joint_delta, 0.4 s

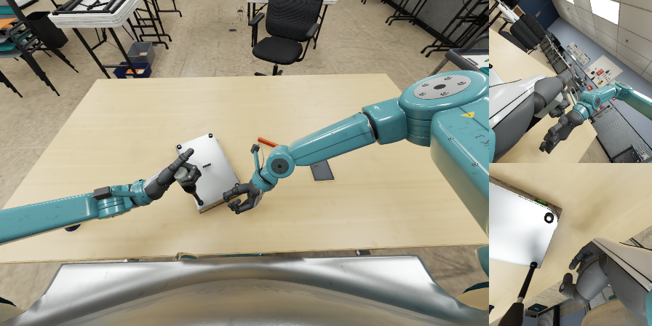R joints 90 21 -125 107 111 -26 151, 301 54 864, -21 94 -28, -26 -33 -91, 4, tips 18 33 106, 18 60 108, 7 44 74. L joints 41 68 -83 119 23 32 115, 312 97 995, -33 -94 7, -94 34 2, 0, tips 66 -95 80, 22 -39 75, 5 -36 73. Torso joints 326. Base. Head -1 58. Camera 130 -2 1368, 53 -1 -84, -2 -100 0

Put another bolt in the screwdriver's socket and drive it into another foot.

R500500501500501499499501t500499500i500501500m500500500 L495495498489500508498500t498499500i500499493m500497493
